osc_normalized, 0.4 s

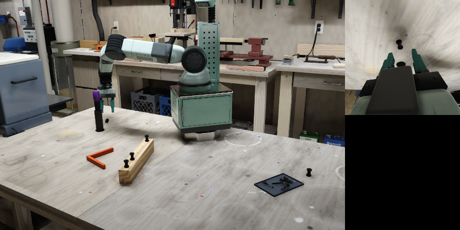R -340 -446 68, 25 -4 -97, 16 99 0, 50. Camera 1540 -449 627, -93 19 -31, 21 98 -3

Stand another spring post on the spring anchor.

[-0.040, -0.037, -0.093, 0.005, 0.021, -0.015, -0.06]
